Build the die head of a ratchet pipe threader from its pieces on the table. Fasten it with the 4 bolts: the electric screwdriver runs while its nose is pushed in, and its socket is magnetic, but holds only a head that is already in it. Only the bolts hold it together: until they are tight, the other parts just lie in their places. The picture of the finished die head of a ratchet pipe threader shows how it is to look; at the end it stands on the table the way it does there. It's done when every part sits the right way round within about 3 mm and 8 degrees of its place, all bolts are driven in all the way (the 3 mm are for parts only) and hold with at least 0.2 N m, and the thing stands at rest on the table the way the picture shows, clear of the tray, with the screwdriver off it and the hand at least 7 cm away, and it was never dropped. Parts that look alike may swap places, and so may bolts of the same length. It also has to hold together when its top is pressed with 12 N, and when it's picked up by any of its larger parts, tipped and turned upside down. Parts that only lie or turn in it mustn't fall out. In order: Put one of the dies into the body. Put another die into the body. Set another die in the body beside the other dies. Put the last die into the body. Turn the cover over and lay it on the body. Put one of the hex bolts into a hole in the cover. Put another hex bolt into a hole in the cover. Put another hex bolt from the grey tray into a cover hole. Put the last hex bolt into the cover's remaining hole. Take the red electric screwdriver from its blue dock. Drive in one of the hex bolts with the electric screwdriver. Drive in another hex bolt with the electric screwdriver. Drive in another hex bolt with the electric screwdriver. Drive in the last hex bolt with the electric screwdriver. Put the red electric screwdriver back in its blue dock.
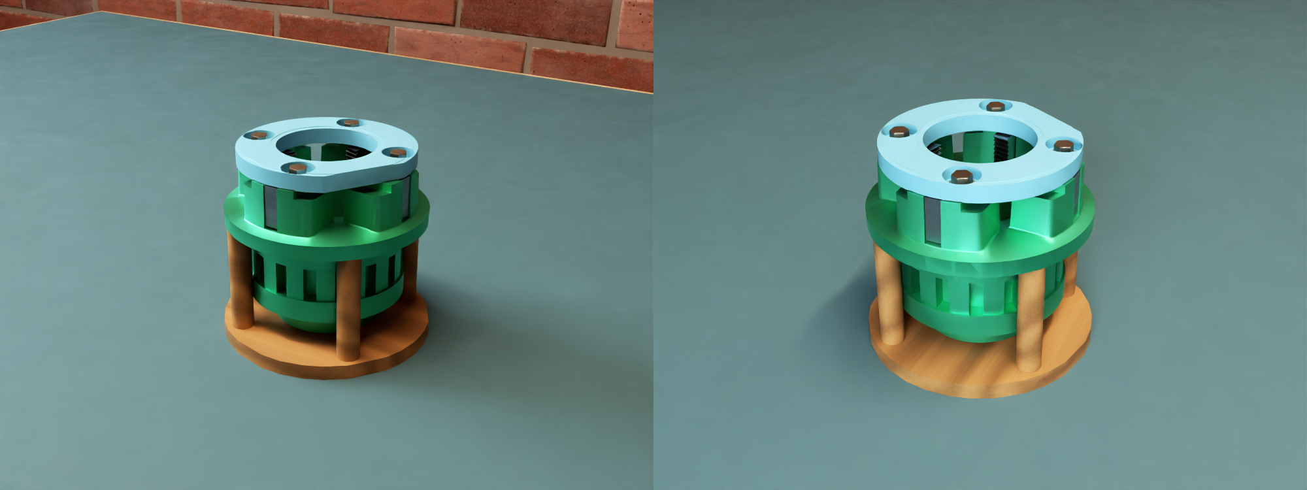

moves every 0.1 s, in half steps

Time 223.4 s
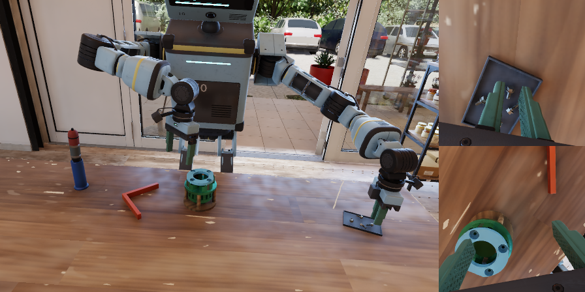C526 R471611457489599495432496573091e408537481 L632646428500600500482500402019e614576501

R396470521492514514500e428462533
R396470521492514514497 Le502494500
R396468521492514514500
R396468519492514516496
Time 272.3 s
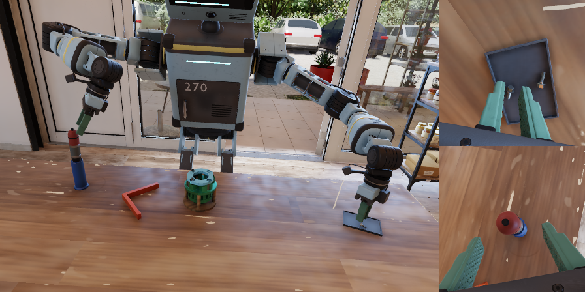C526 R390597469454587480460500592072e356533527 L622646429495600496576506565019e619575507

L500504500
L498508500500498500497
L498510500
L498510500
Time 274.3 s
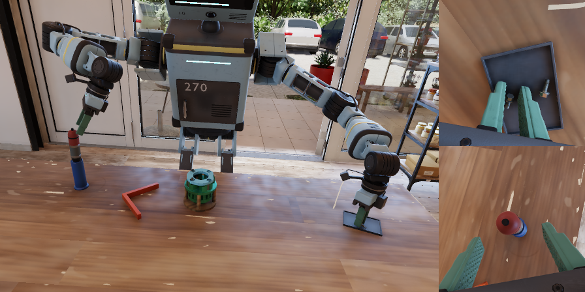C526 R390597469454587480460500592072e356533527 L621651429495600496575506565016e617577506

L500500500500498500483
hold
L500500500500500500500
hold
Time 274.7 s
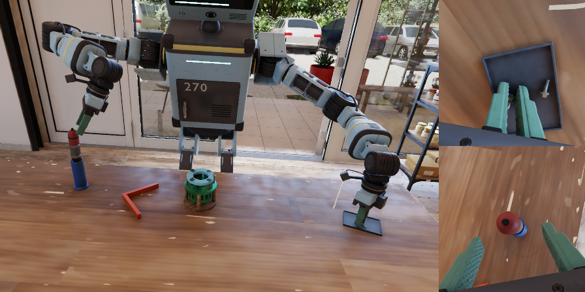C526 R390597469454587480460500592072e356533527 L621651429495600496575506566010e617577506

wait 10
L500498500
L500496500
L498486500
L496472500
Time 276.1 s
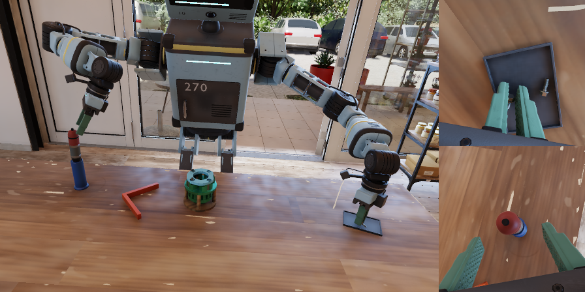C526 R390597469454587480460500592072e356533527 L621649429495600496575506566010e618577506

L484460504504500504500
L464456512508498510500
L438462517512496516500
L416470521516494522500e500494496
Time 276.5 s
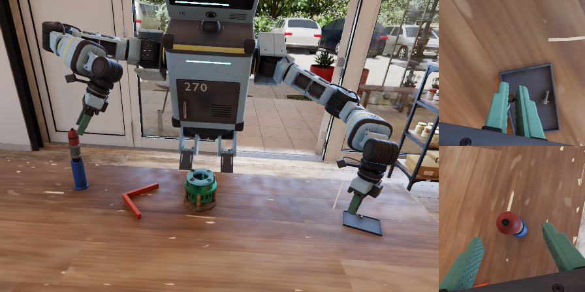C526 R390597469454587480460500592072e356533527 L611640432487599502573509568010e620574507

L400476525520494526500
L394476527522494526500
L390476529522494526500
L390474529522496526500
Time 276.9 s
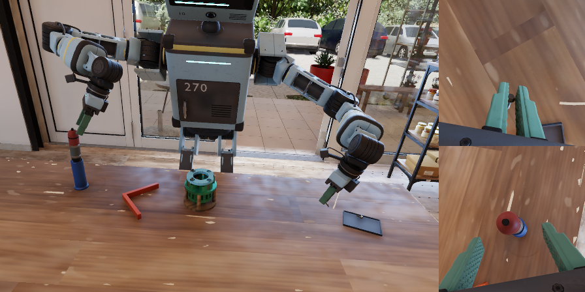C526 R390597469454587480460500592072e356533527 L588635438468593515568511573010e618576505

L394474527522496526500e484510488
L394476527522494526500
L394476525522494526500
L392474527522496526500
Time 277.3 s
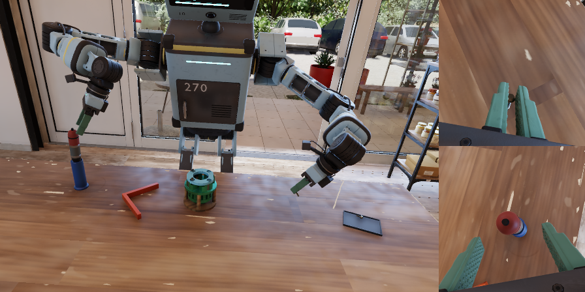C526 R390597469454587480460500592072e356533527 L568630443452584527563512576010e614579503

L396474527524496524500
L396474525524496524500
L396474525524496526500e470520486
L394474527524496524500
